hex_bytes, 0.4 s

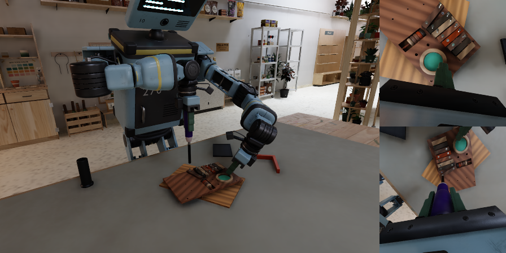R -12 252 767, 0 100 0, 39 0 -92, 34. L 141 428 730, -47 85 23, 44 0 90, 0. Base. Camera 472, -1 31 95, 100 3 0

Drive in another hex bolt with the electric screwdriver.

800800800800800800D0F800800800800800800FF8800800800
